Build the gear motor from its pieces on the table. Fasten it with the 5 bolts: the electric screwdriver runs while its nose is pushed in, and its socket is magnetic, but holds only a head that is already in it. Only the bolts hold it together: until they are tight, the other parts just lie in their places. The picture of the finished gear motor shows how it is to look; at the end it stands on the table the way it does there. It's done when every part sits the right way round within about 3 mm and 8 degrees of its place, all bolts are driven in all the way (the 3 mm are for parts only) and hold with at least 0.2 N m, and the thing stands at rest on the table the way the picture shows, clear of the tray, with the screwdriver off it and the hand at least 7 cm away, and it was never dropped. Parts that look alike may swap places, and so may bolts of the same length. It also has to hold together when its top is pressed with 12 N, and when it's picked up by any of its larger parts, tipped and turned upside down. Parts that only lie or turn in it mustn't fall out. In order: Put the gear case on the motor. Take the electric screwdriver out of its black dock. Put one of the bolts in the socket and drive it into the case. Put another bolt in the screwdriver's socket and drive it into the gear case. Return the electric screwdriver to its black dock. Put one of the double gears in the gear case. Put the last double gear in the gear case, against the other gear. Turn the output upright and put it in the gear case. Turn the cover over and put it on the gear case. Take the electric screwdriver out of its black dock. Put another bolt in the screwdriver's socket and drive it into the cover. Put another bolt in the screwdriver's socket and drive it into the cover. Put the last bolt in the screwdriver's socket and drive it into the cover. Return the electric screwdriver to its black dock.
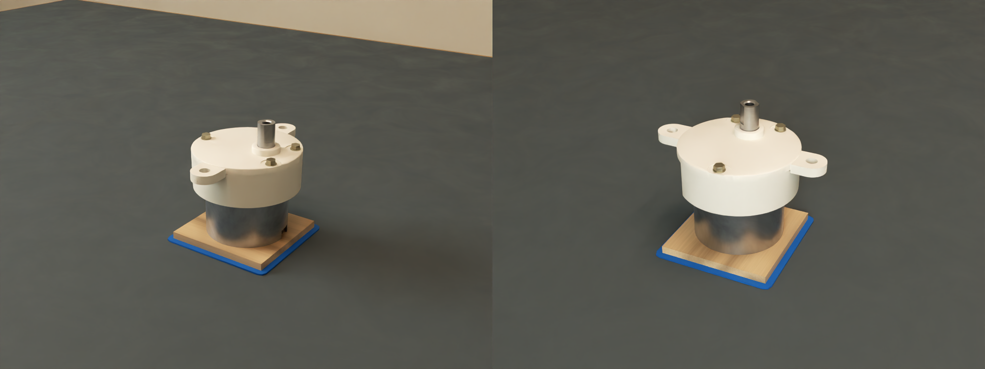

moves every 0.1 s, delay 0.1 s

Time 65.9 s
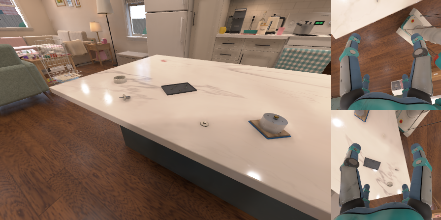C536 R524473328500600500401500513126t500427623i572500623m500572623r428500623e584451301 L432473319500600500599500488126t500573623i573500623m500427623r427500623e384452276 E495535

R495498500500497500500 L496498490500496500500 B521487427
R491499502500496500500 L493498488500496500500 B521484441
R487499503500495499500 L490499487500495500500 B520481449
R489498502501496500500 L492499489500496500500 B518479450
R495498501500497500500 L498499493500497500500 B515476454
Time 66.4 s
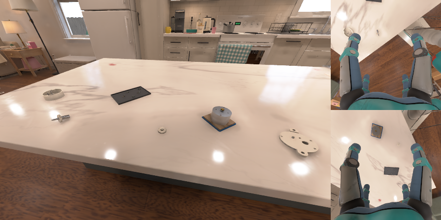C535 R519471330500600500400500506126t500427623i572500623m500572623r428500623e578448302 L427471315500600500600500494126t500573623i573500623m500427623r427500623e377450274 E495535

R499498500500498500500 L501498494500498500500 B513474458
R497498500500498500500 L499498493500498500500 B511471465
R496499501500498500500 L497498493500498500500 B510469469
R496499501500497500500 L497498493500498500500 B508467475
R496498501 L498498493500498500500 B507465481
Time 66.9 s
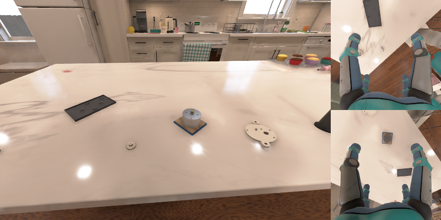C535 R519472332500600500400500502126t500427623i572500623m500572623r428500623e578450302 L428472312500600500600500499126t500573623i573500623m500427623r427500623e377451275 E495535

R494498500501498500500 L497498492500497500500 B506463487
R493498499501497500500 L495498491500497500500 B505462493
R492498498500497500500 L494498490500497500500 B504461498
R493497498500498500500 L495498491 B503460499
R496498499500498500500 L497498494500499500500 B502460498
